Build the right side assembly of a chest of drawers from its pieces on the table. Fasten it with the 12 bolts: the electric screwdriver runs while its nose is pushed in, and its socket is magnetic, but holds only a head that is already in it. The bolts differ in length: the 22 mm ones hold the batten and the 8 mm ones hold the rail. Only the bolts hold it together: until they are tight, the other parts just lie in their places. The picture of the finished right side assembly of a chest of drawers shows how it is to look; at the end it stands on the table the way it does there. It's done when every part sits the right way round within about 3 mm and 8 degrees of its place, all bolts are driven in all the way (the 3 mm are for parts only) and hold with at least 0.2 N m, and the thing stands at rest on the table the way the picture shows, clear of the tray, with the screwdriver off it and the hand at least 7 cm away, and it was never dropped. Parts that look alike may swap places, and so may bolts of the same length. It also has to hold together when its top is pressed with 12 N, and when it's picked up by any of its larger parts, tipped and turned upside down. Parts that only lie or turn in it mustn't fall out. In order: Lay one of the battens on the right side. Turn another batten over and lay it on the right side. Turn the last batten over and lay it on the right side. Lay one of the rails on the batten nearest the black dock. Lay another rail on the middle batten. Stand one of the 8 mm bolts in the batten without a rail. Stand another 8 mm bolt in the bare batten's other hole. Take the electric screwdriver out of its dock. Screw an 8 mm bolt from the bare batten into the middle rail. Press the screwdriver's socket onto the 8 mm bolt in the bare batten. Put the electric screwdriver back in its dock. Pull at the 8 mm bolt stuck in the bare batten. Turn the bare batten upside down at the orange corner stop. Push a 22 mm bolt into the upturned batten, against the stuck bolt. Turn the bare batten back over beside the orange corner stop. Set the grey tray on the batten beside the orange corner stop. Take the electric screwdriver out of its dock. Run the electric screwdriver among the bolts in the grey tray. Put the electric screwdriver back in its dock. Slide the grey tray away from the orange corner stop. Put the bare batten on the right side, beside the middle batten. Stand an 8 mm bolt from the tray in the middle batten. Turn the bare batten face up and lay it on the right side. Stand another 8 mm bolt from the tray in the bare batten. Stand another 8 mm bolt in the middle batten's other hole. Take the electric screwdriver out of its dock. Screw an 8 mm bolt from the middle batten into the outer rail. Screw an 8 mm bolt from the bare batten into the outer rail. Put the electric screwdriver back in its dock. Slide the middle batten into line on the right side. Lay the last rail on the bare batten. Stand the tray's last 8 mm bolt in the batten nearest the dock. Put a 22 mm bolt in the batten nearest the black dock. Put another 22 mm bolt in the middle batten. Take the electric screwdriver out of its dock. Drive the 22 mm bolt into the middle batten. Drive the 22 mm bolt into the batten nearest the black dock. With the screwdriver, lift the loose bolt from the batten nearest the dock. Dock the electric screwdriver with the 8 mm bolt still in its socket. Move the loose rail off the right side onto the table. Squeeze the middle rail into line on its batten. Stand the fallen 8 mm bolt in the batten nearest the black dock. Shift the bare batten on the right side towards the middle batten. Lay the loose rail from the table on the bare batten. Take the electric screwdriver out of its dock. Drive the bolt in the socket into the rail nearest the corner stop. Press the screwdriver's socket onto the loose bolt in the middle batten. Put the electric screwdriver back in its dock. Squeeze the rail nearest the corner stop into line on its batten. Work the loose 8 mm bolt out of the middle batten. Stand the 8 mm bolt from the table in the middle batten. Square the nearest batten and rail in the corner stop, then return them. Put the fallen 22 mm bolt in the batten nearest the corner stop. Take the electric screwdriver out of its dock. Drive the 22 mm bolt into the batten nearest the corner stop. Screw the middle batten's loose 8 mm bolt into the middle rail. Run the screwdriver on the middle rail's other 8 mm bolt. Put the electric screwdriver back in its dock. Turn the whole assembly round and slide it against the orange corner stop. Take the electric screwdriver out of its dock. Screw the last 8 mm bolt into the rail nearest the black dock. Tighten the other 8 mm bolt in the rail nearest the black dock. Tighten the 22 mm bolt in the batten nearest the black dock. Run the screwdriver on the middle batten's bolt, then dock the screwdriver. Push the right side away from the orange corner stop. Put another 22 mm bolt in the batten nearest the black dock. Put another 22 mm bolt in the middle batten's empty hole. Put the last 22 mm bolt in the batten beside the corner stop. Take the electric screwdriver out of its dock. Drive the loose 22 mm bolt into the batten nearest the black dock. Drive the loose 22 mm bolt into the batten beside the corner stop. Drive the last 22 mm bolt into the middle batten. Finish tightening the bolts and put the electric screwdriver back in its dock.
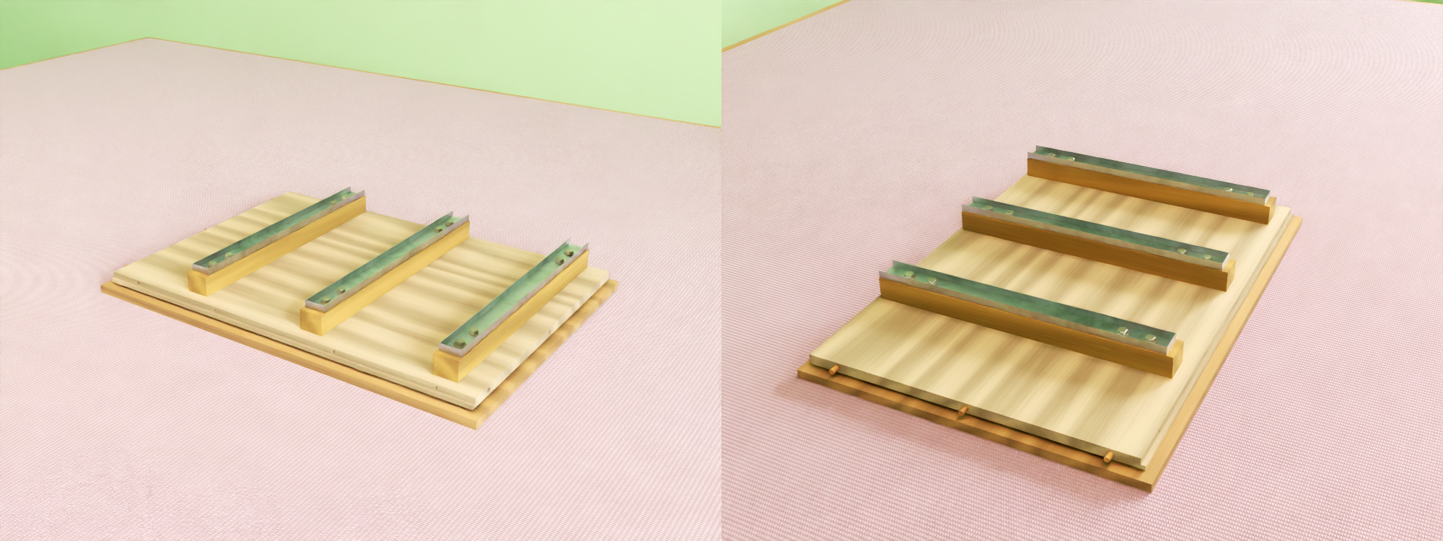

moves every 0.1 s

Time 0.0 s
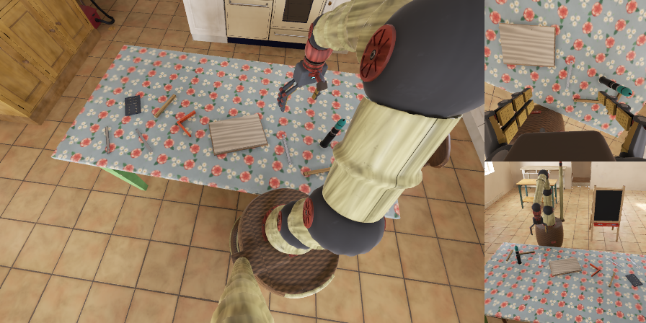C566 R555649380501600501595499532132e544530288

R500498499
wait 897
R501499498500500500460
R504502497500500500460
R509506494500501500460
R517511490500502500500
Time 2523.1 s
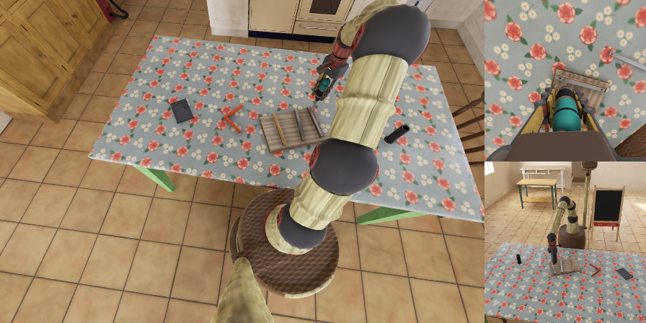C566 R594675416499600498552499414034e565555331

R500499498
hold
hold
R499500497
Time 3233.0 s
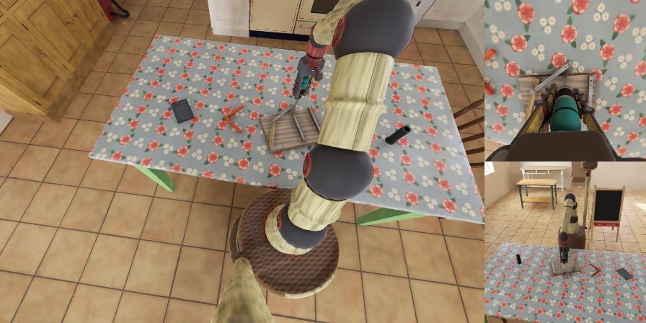C566 R569673417501600501597499523033e553550327

hold
hold
hold
hold
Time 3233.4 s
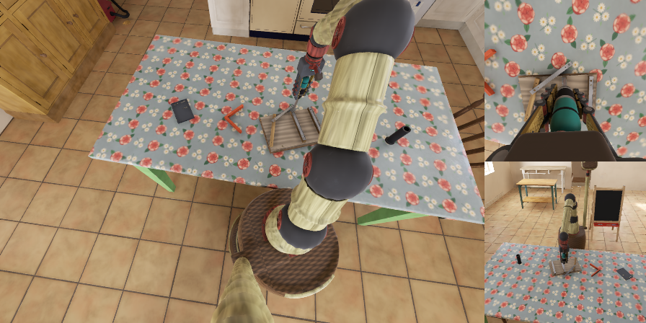C566 R569673417501600501597499523033e553550327

R500497499
hold
R500497499
R500498499
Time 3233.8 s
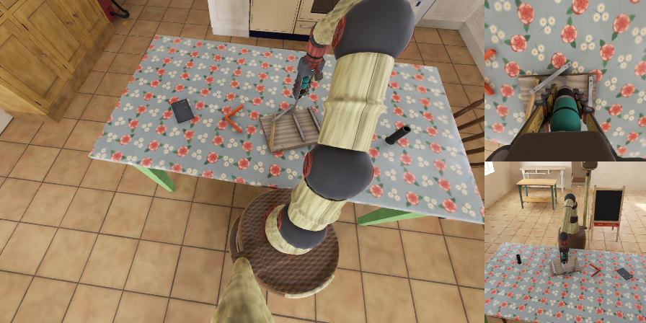C566 R570673417501600501597499523033e553550327

hold
R500498499
R500499499
hold
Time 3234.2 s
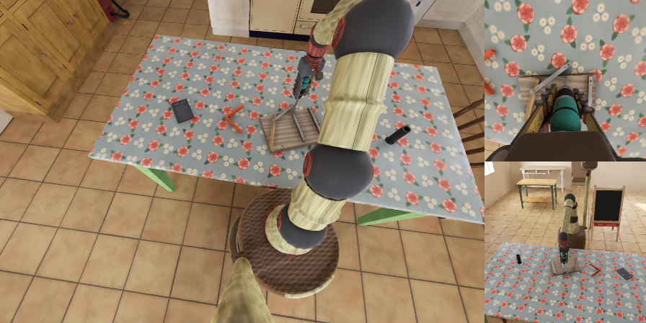C566 R570673417501600501597499523033e553550328

R500499498
R501499498
hold
hold
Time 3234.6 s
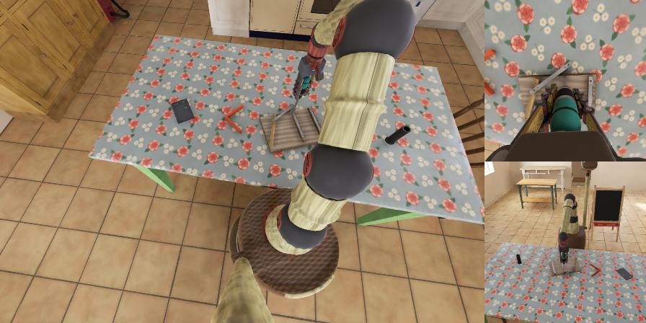C566 R570673417500600501597500523033e554550328

R500499499
R501500499
hold
hold
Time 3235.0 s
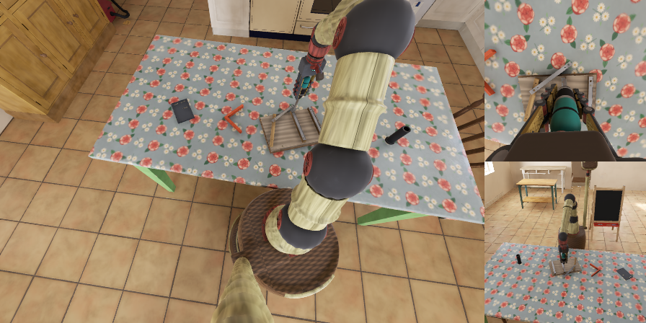C566 R570674417500600501597500523033e554551328

hold
hold
hold
hold
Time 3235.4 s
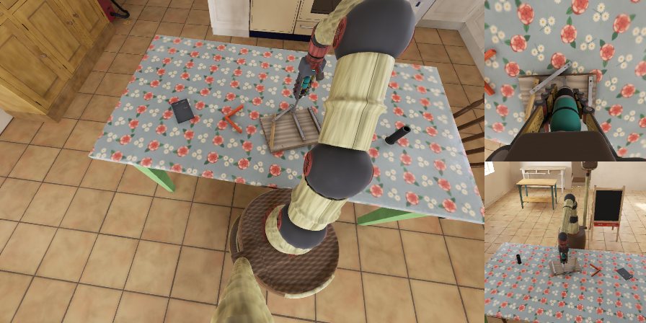C566 R570674417500600501597500523033e554551328

hold
hold
hold
hold
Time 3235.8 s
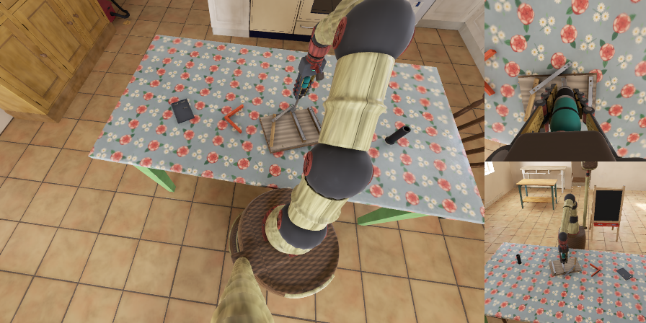C566 R570674417500600501597500523033e554551328

hold
hold
hold
hold
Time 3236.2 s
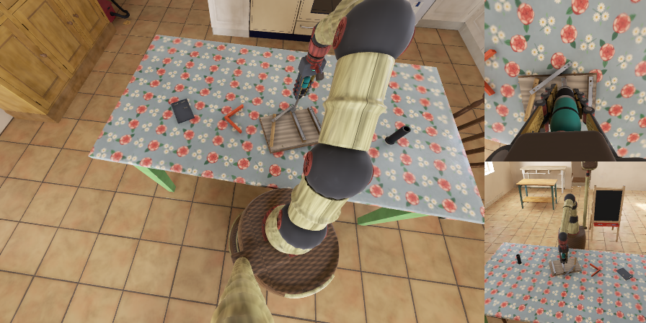C566 R570674417500600501597500523033e554551328

hold
hold
hold
hold
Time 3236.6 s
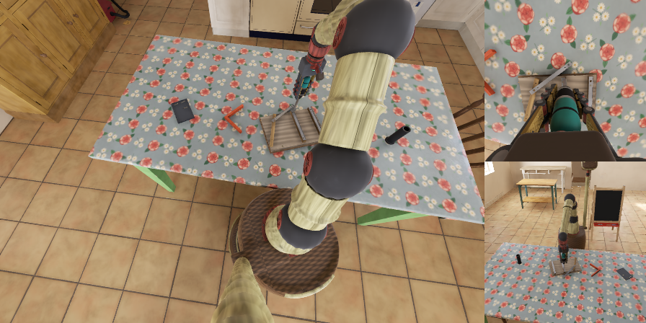C566 R570674417500600501597500523033e554551328

hold
hold
hold
hold
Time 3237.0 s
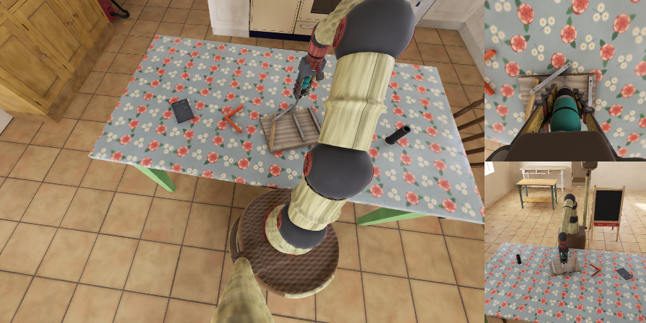C566 R570674417500600501597500523033e554551328

hold
hold
hold
hold
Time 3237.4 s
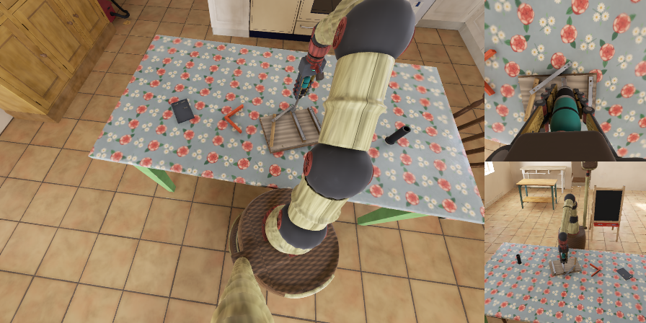C566 R570674417500600501597500523033e554551328

hold
hold
hold
hold
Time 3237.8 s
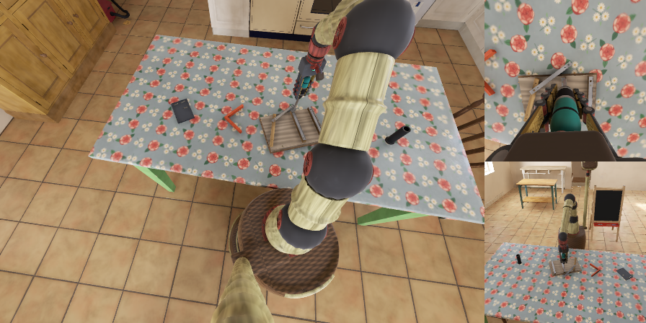C566 R570674417500600501597500523033e554551328

hold
hold
hold
hold
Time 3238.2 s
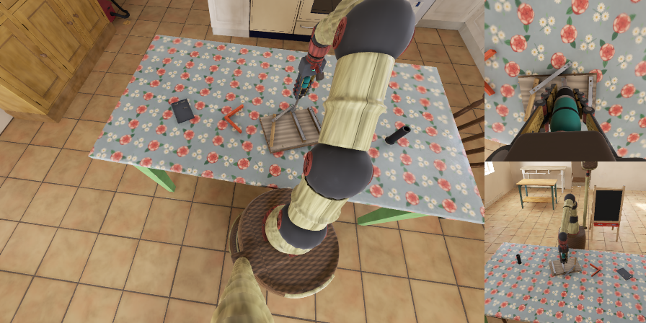C566 R570674417500600501597500523033e554551328

hold
hold
hold
hold
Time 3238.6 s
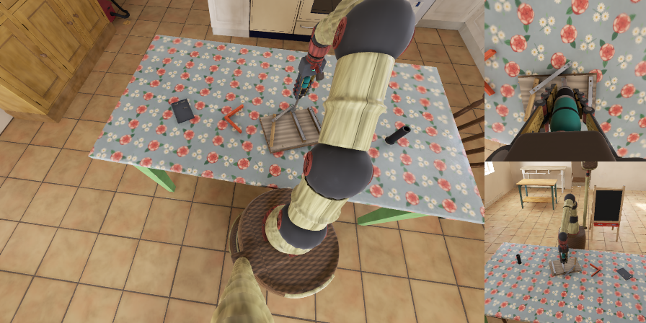C566 R570674417500600501597500523033e554551328

hold
hold
hold
hold
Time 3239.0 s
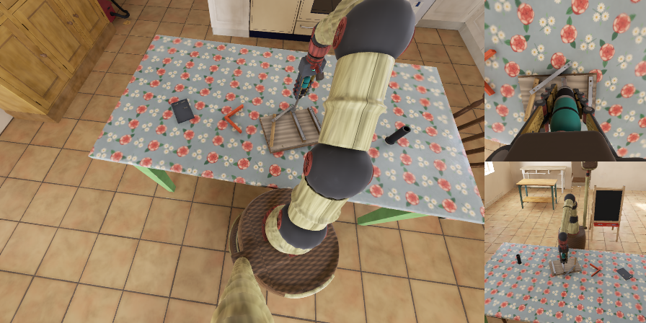C566 R570674417500600501597500523033e554551328

hold
hold
hold
hold
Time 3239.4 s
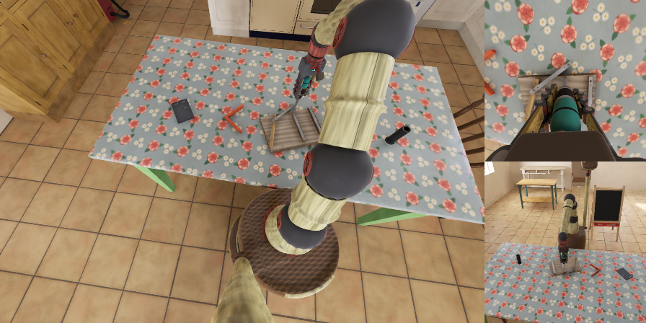C566 R570674417500600501597500523033e554551328

hold
hold
hold
hold
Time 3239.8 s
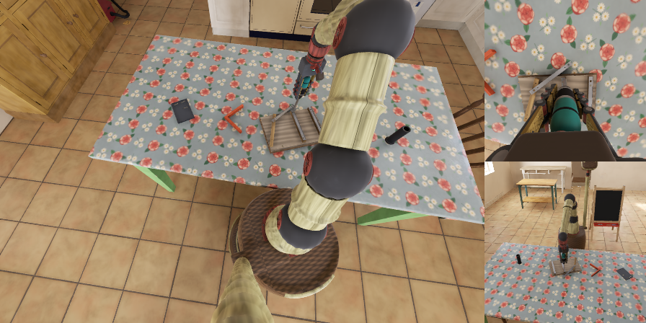C566 R570674417500600501597500523033e554551328

hold
hold
hold
hold
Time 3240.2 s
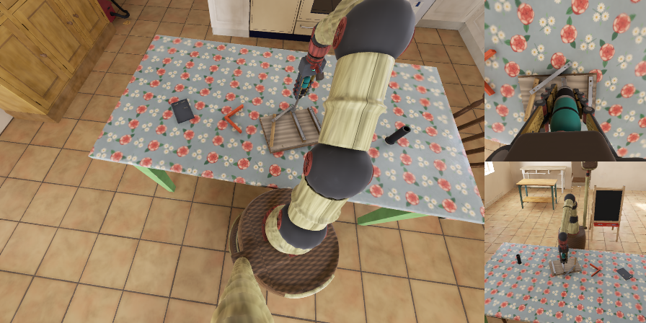C566 R570674417500600501597500523033e554551328

hold
hold
hold
hold
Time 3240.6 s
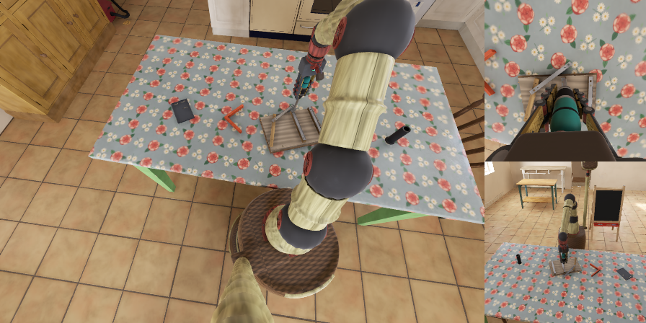C566 R570674417500600501597500523033e554551328

hold
hold
hold
hold
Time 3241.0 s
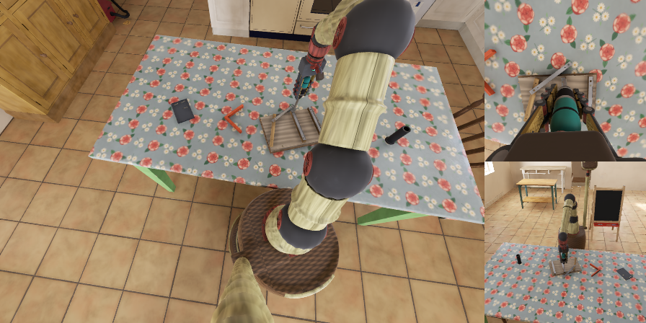C566 R571674417500600501597500523033e554551328

hold
hold
hold
hold
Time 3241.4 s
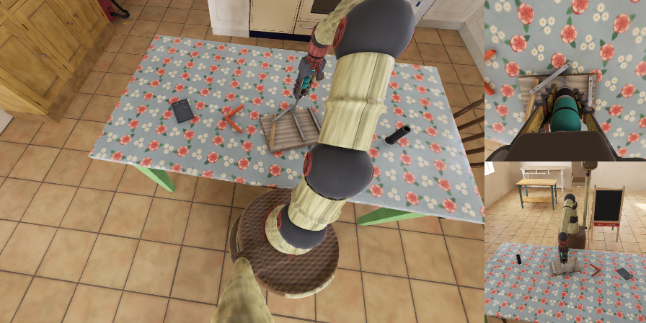C566 R571674417500600501597500523033e554551328

hold
hold
hold
hold
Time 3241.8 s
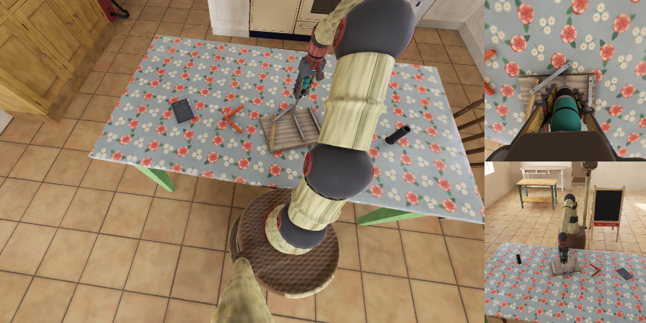C566 R571674417500600501597500523033e554551328

hold
hold
hold
hold
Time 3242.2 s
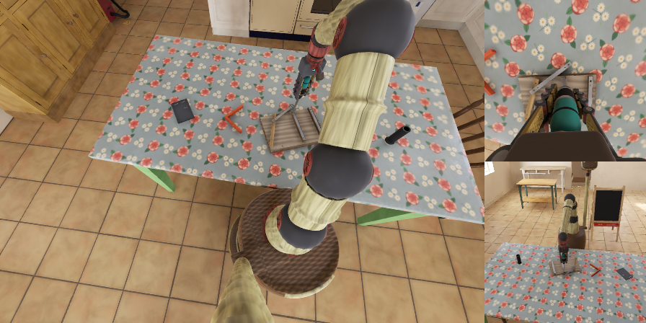C566 R571674417500600501597500523033e554551328

hold
hold
hold
hold
